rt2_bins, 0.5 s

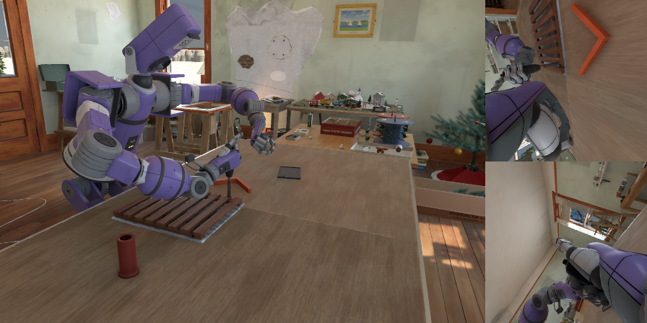R 457 18 964, -42 84 35, 91 39 14, 0, tips 67 95 79, 21 35 77, 5 29 63, -11 27 58. L 549 204 899, 84 -6 -54, 25 93 28, 0, tips 17 -40 106, 19 -52 108, 7 -45 63, -10 -43 56. Base. Camera 970 -969 1237, -40 87 -29, 90 43 2

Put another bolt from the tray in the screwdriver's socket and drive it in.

0 128 129 131 128 128 128 255 128 128 128 128 128 128 128 128 128 128 128 128 128 128 128 128 128 128 255 128 128 128 128 128 128 128 128 128 128 128 128 128 128 128
